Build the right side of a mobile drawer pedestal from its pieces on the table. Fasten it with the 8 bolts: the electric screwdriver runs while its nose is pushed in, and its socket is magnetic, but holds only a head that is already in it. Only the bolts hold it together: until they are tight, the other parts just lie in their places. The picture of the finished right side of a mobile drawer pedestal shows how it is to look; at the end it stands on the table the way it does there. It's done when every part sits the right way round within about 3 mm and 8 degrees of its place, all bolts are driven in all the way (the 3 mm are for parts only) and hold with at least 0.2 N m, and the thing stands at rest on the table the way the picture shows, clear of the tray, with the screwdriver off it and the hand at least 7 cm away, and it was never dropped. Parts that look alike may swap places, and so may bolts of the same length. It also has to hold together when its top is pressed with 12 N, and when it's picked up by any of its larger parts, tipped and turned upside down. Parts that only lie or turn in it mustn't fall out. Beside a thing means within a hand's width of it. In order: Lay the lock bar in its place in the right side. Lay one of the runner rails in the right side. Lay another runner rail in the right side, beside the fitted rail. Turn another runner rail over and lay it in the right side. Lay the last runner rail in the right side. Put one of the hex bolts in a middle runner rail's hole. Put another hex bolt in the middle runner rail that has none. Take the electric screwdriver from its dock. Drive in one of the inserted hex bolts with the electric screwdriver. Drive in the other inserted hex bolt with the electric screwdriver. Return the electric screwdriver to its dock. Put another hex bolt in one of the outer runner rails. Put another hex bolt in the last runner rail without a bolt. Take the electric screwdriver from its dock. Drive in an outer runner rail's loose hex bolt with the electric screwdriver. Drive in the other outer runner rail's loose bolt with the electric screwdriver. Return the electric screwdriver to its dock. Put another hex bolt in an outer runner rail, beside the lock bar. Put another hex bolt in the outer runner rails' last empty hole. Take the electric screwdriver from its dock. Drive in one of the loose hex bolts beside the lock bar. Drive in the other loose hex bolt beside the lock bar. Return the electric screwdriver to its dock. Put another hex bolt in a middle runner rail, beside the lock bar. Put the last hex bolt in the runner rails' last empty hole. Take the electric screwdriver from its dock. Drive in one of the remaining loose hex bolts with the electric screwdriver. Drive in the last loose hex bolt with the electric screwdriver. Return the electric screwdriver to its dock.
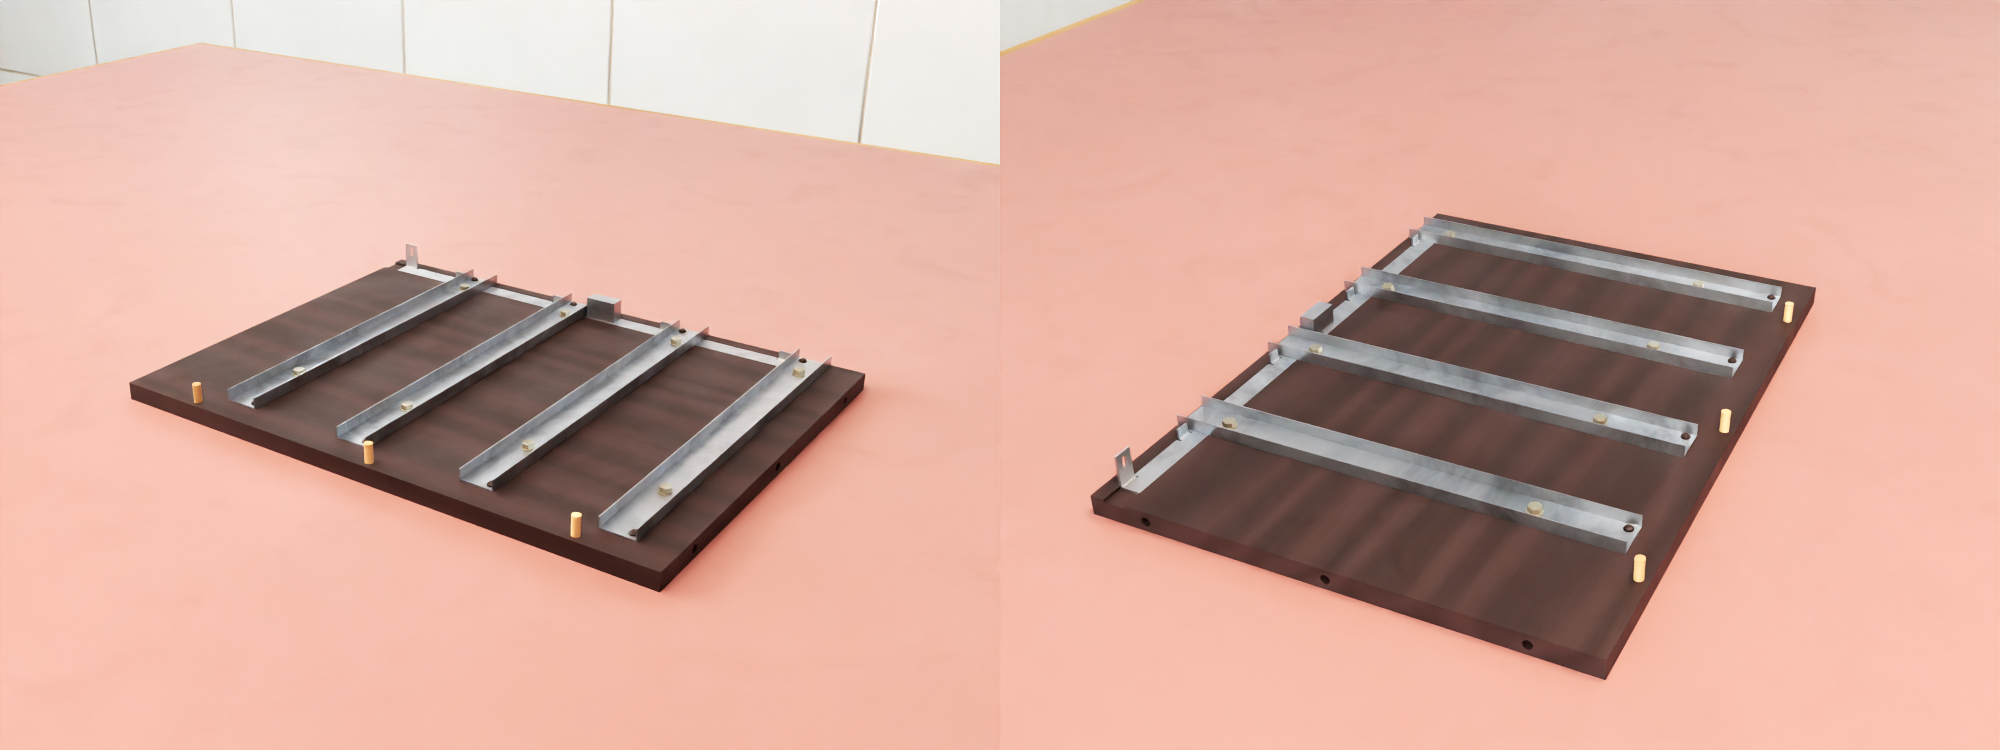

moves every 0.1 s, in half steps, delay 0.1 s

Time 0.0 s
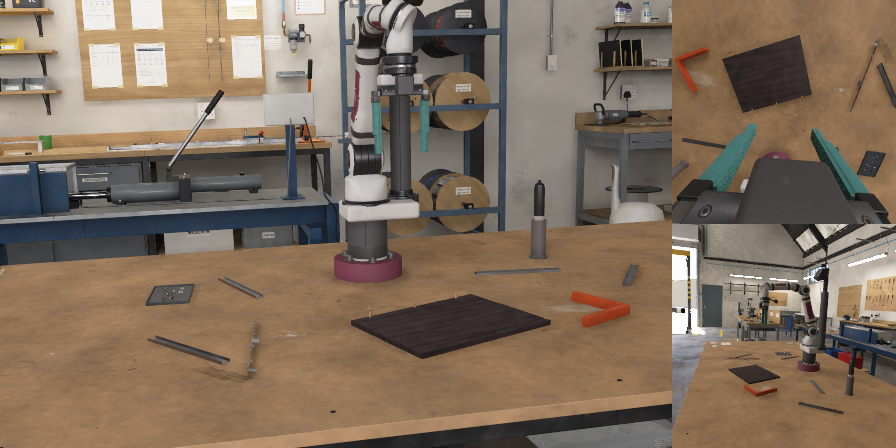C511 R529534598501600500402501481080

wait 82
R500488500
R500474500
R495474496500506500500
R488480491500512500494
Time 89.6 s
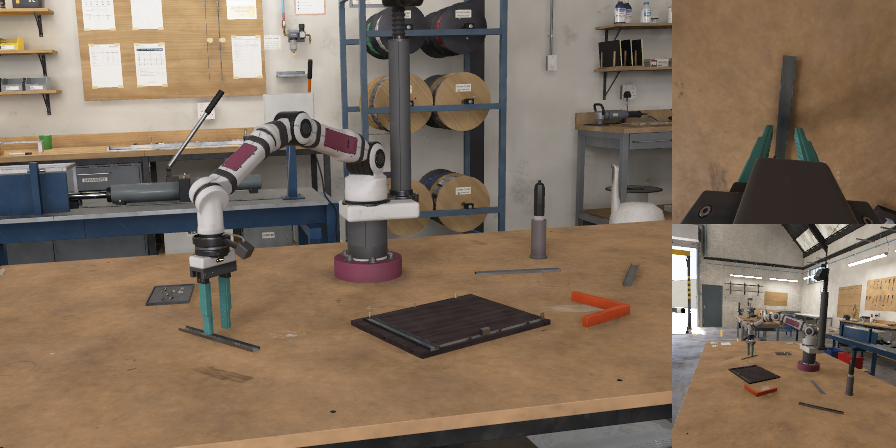C511 R439612573499600500564501577031

R501516498
R500516500
R500512500
R500508500500500500469
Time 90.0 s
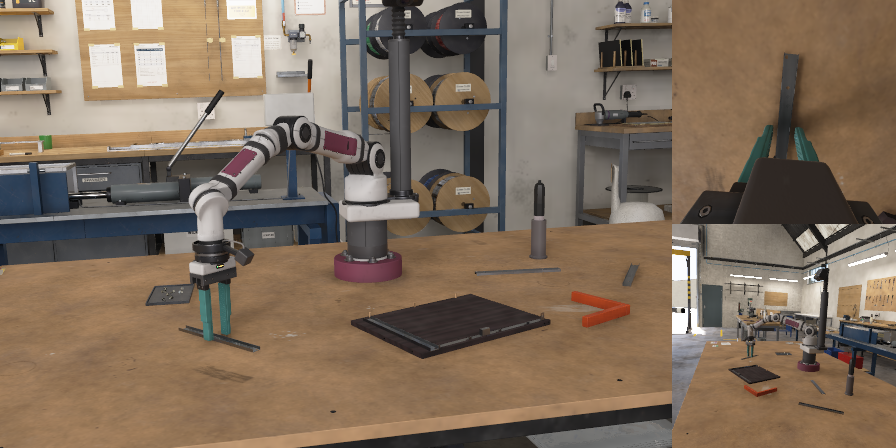C511 R439616573499600500564501577031

hold
hold
hold
hold
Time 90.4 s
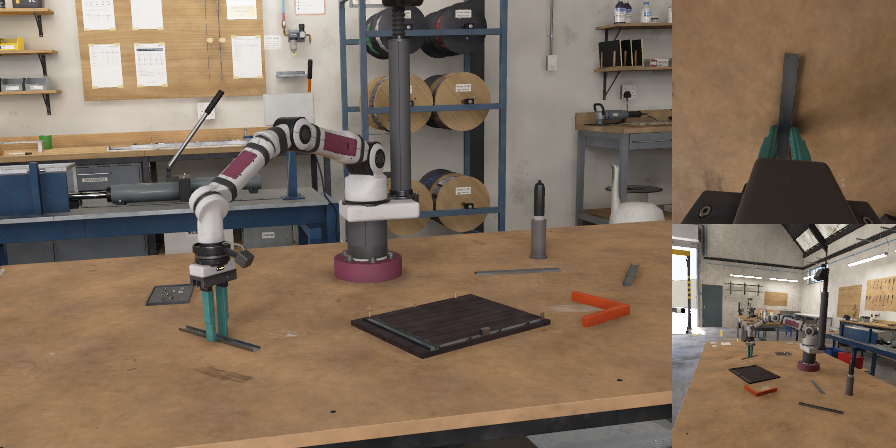C511 R439616573499600500564501577017

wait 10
R500498500
R500486500
R503472499
R518462498500502500500
R539458499
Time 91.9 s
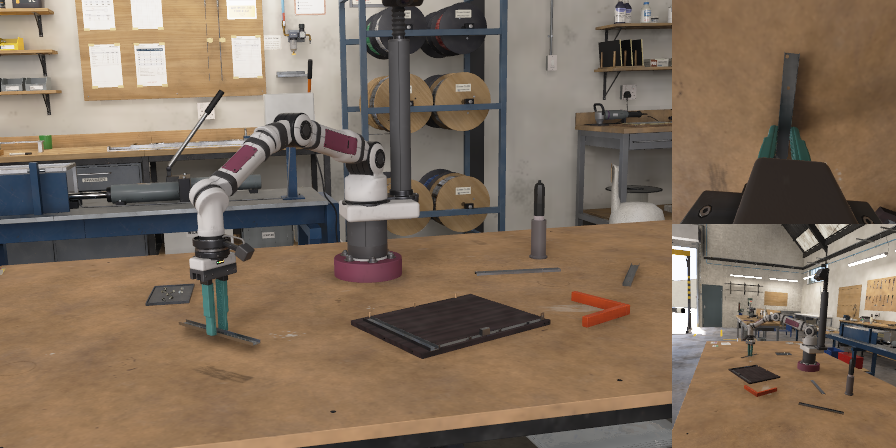C511 R440612572499600500564501577017

R565464498500504500500
R587474496501508498500
R597480498501508498500
R598484500501508498500
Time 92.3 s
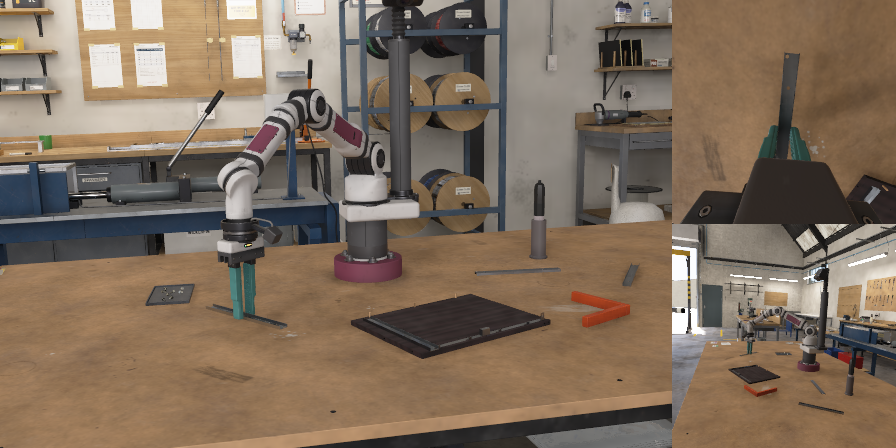C511 R458605572499600499568502574017

R597486502501508498500
R595488503501508498500
R591490502501508498500
R588492503501508498500
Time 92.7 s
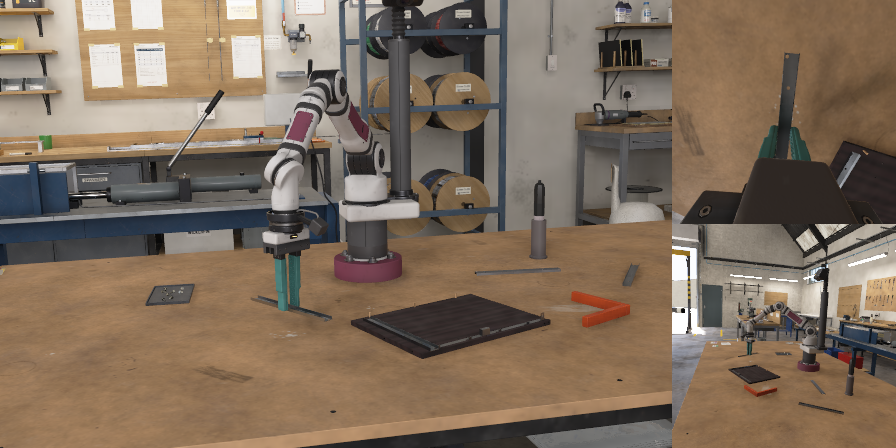C511 R479602573498600499572502569017

R586494504501508498500
R586496504501508498500
R584498503501508498500
R581500505501508498500
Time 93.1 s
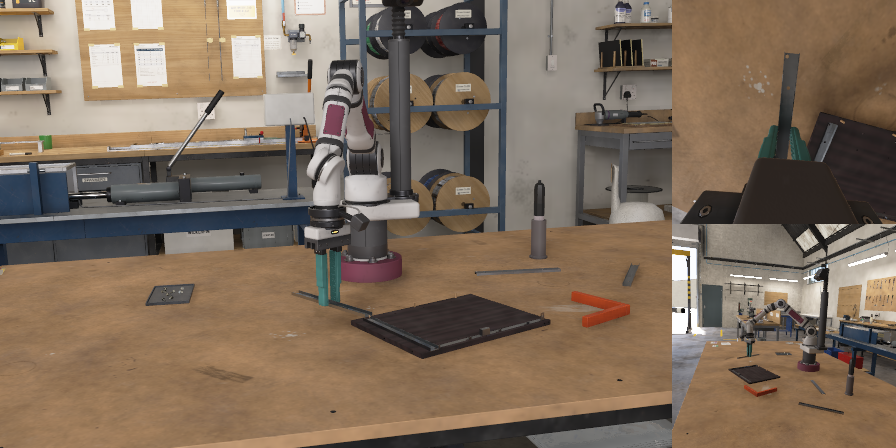C511 R497601574498600499576502565017

R581502505501508498500
R580504504501508498500
R578506503501508498500
R578508503501508498500
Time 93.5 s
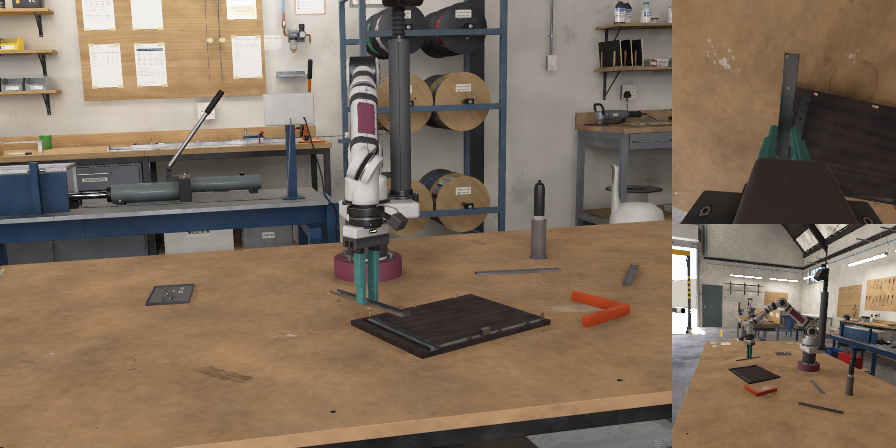C511 R513601575499600500580501561017

R578510503501508498500
R578512503501508498500
R576516503501508498500
R570520502499508497500
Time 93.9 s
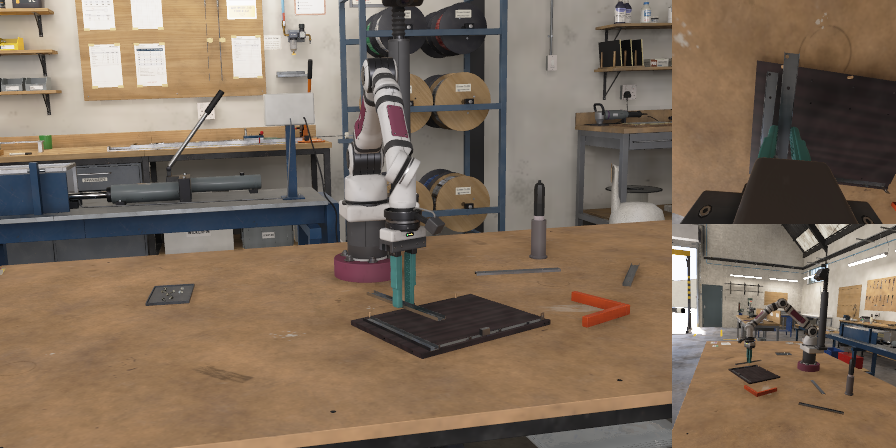C511 R530604576499600500583501556017

R553524501
R534528500500502500500
R515526499500502500500
R504522500
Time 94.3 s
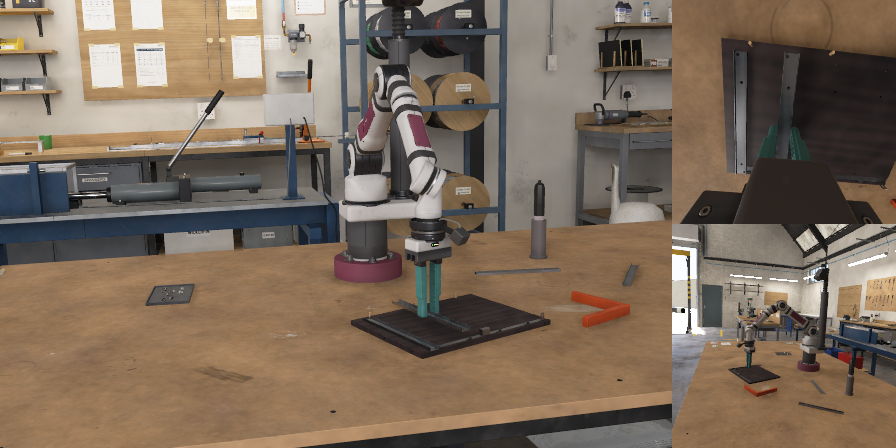C511 R540609577499600501585501553017

R500512500
hold
R500500500
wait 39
R500502500
R497506501
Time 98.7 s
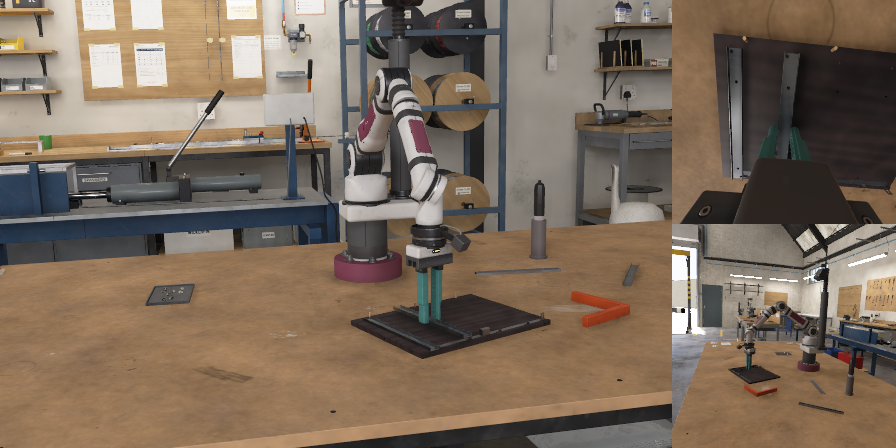C511 R540612577499600500585501552017

R497506501
R499506502
R500506500
R500504500
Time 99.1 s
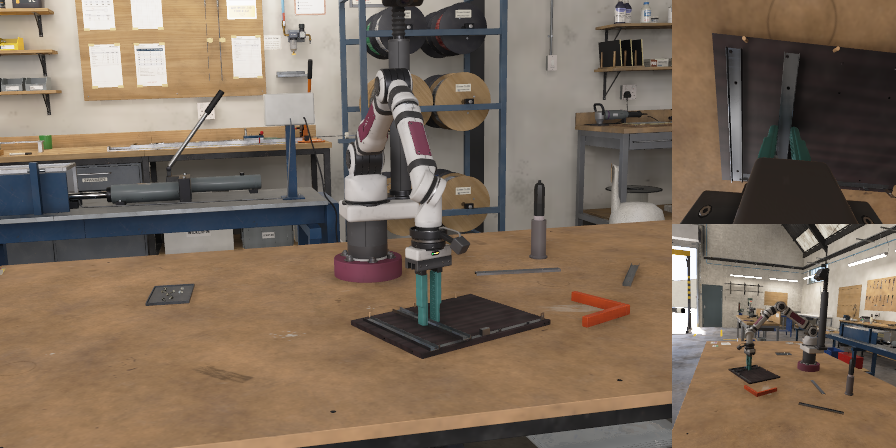C511 R540613577499600500585501552017

R500502500
hold
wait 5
R500500500500500500515
R500500500500500500510
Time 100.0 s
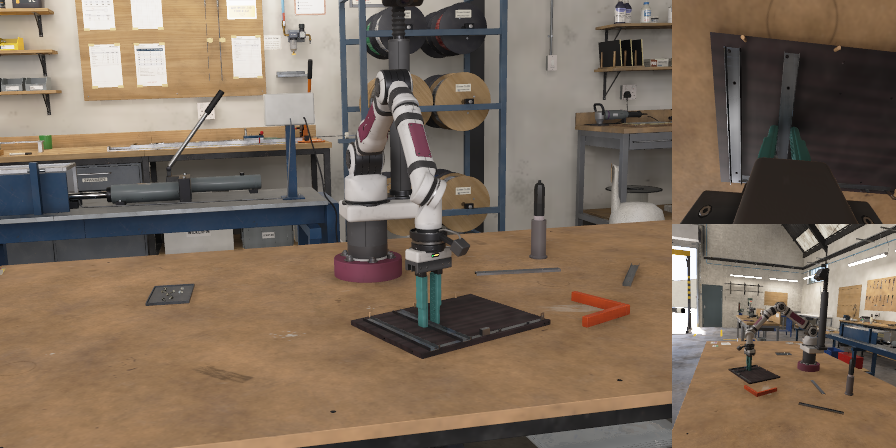C511 R540614577499600500585501552017

hold
hold
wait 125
R500494500
R500482500
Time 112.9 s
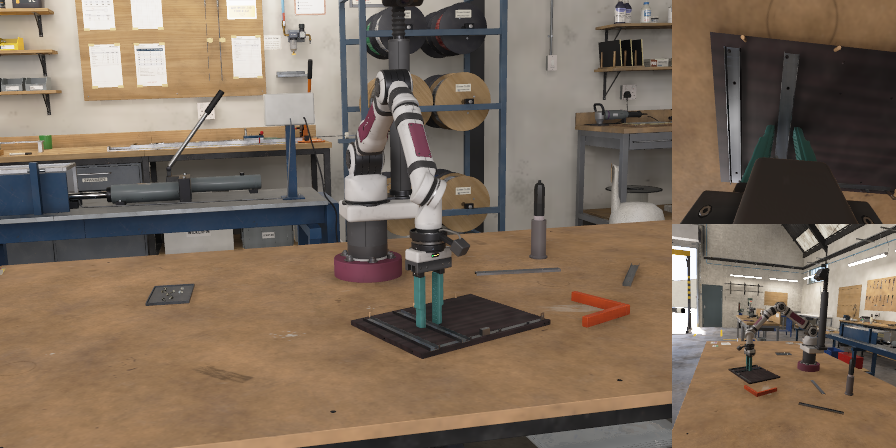C511 R540614577499600500585501552027

R503470503500496500500
R512462509500488500500
R525464518500476500500
R538478529500462500500
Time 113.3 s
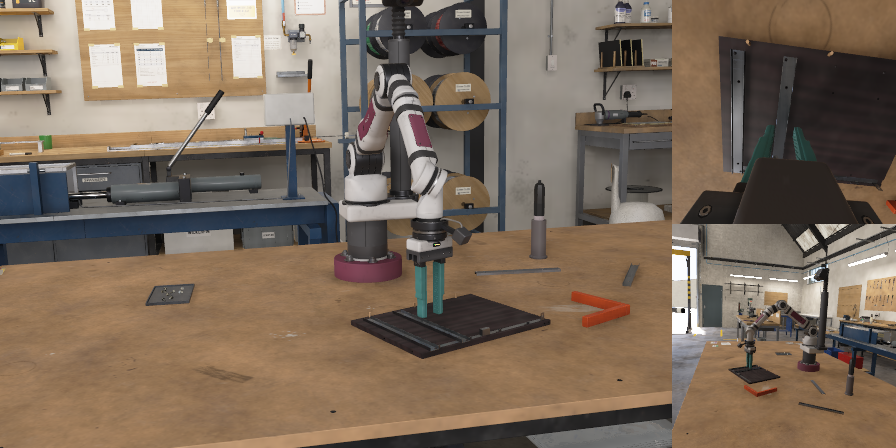C511 R541608578499600500583501556027

R549488535502452501500
R554490539502448501500
R553490541503448499500
R550492542503446499500
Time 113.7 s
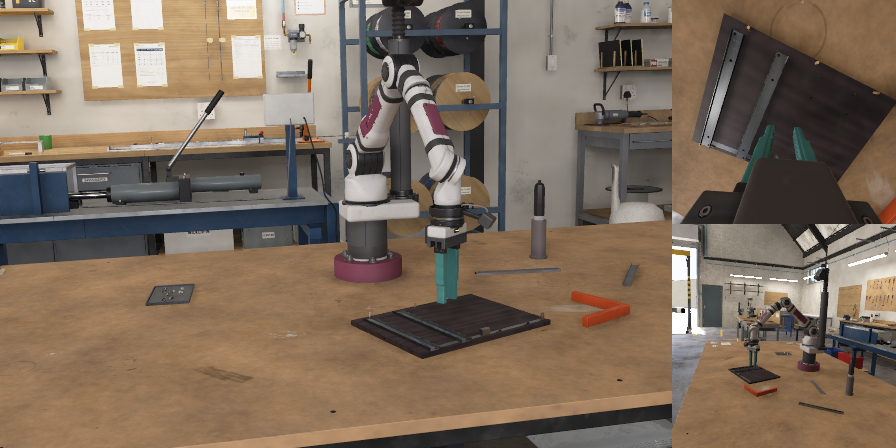C511 R552603586499600499556502583027

R549492542501446498500
R549492542501446498500
R549494540503446499500
R547496539502448501500
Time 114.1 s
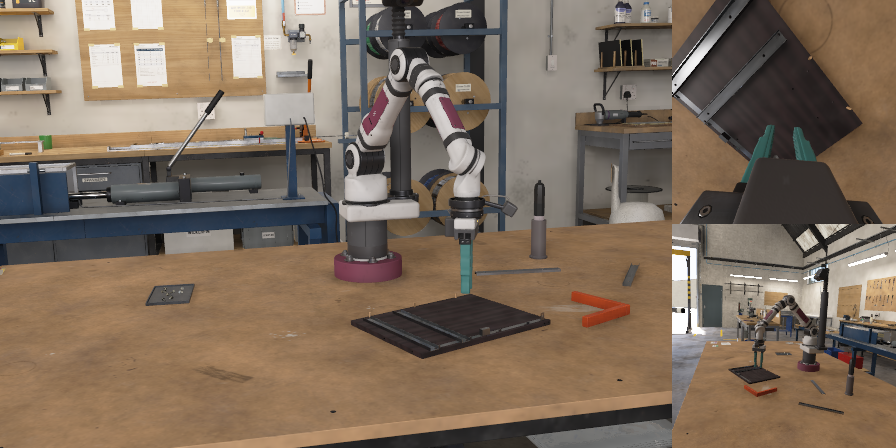C511 R561602594499600499523502597027

R545496540502448501500
R545496540503446499500
R545496540501446498504
R542498541501446498500
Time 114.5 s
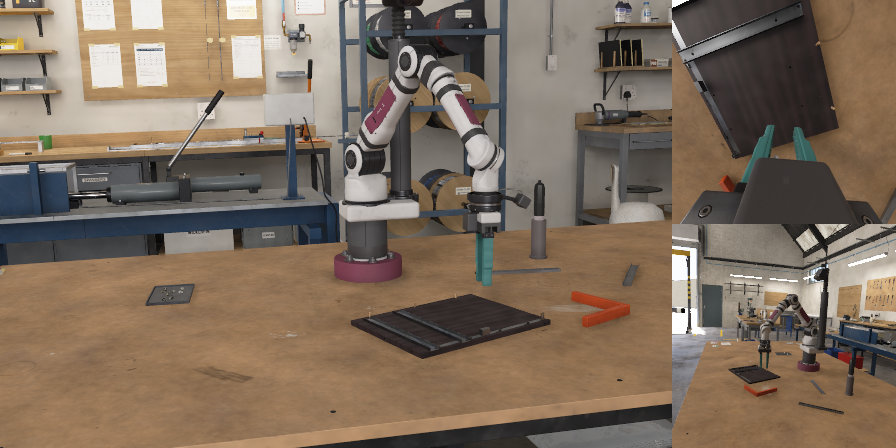C511 R570601603499600499482501598027

R540498541503448499500
R540498541503448499500
R542498543503446499500
R542498543501446498500
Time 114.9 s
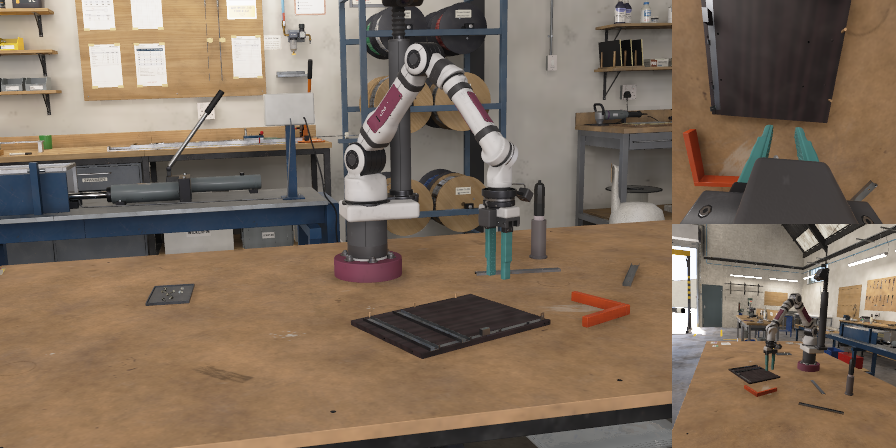C511 R579600612500600499445501583031

R542498543500448500500
R540500542502448501503
R540502542503448499500
R542502543503446499500
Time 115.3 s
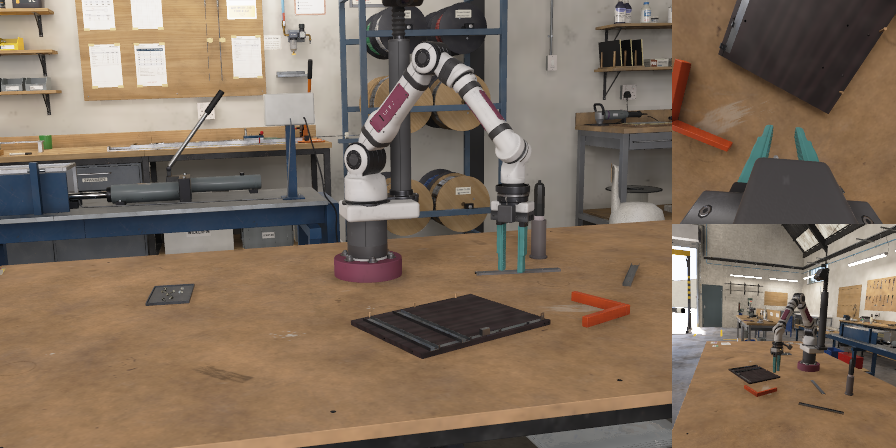C511 R589600622500600499413500550033

R542502543500446500495
R539502544501448498500
R537502544503448499500
R539502544502446501505
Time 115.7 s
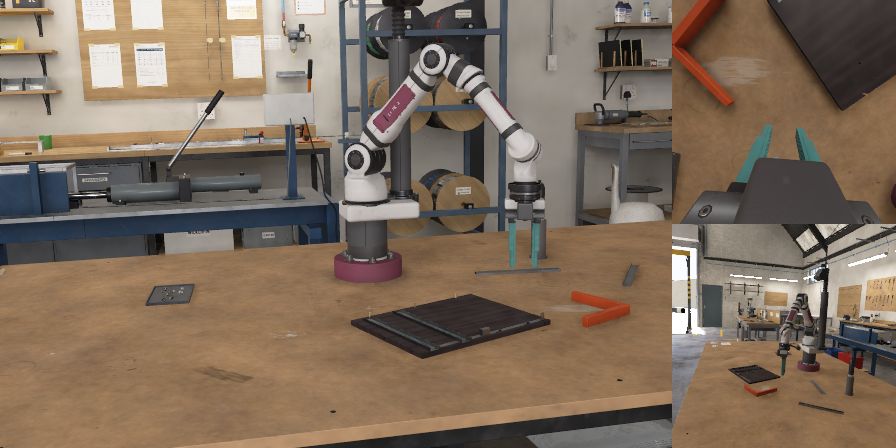C511 R597600630500600499401501516034

R540504547500446500500
R539506549501448498500
R538504546503448499500
R538504546503448499500
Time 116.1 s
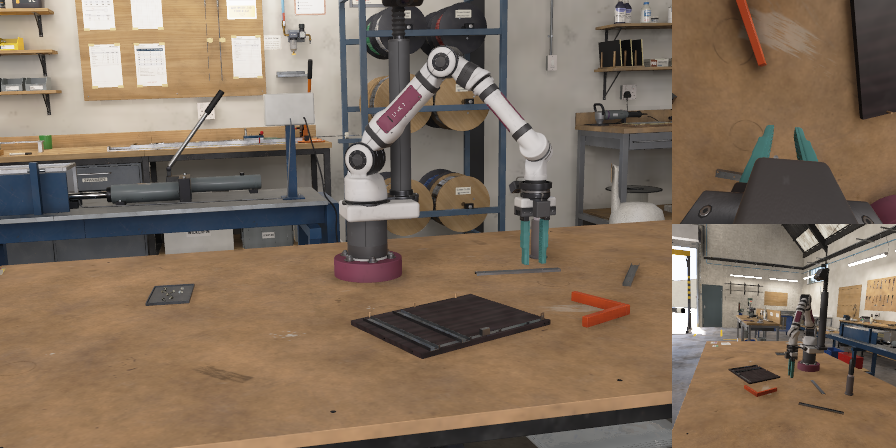C511 R607601642500600499404500471029

R538506548501446498500
R535506549500446500500
R534506551502448501500
R538508553503448499500
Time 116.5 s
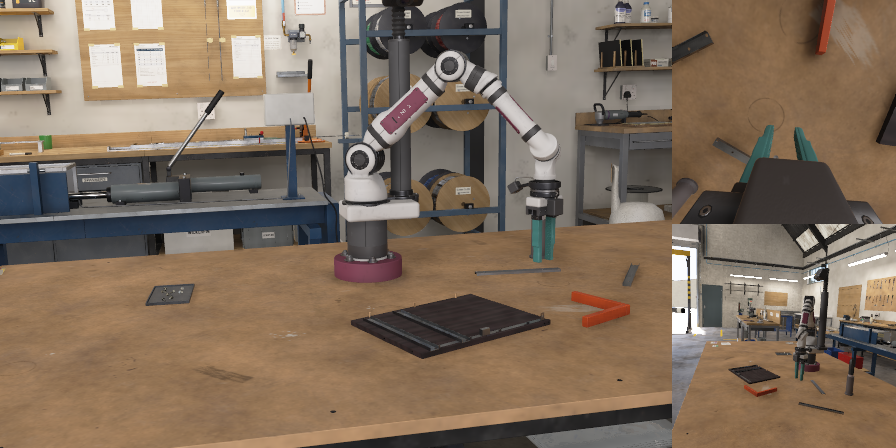C511 R614602651500600499421500439029

R538508553501448498504
R536508554501448498500
R537508556503446499500
R538508559503446499497
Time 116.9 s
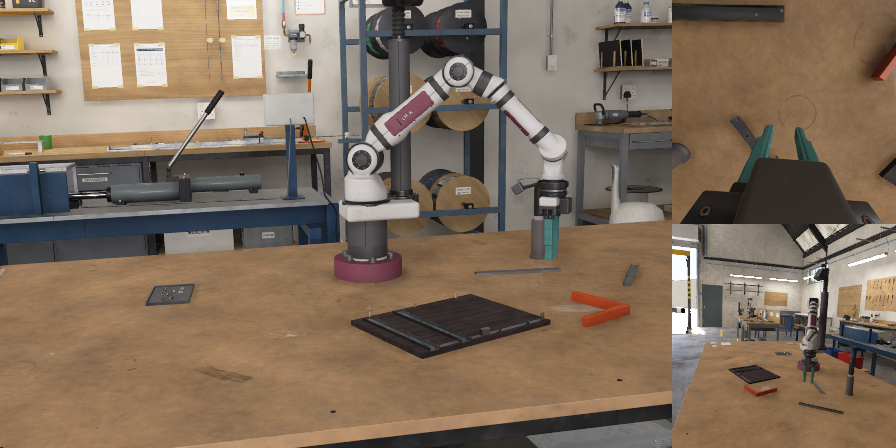C511 R622604663500600499451500413033

R535510560500448500500
R533510559501448498500
R529514554501454498500
R523520541501468498500
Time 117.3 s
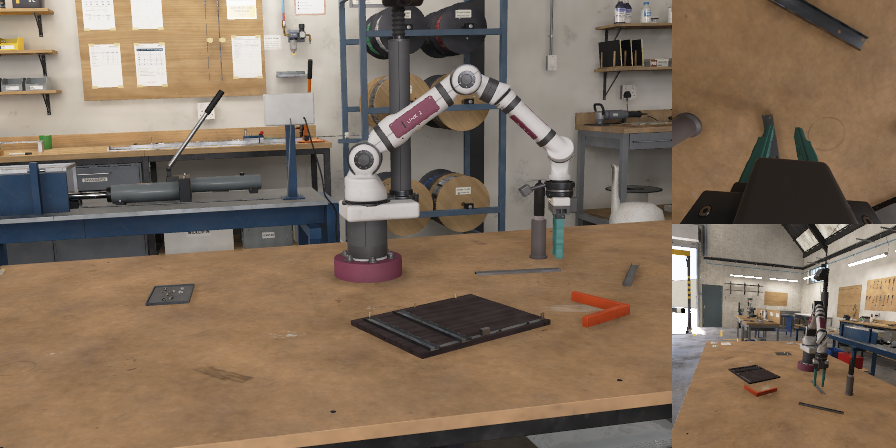C511 R630606676500600500490500400030

R516524525501480498500
R508524512
R503518503
hold
